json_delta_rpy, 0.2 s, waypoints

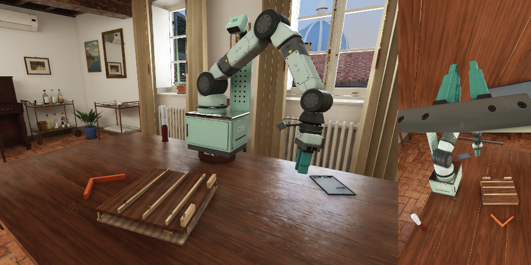R 191 435 112, 11 -8 -99, -89 -44 -6, 20. Camera 928 534 406, -80 -55 -24, -57 82 -1

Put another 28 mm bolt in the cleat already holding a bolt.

{"arm": {"position": {"x": -48.0, "y": 14.8, "z": -9.1}, "rotation": {"roll": -3.8, "pitch": -1.4, "yaw": 1.5}}}
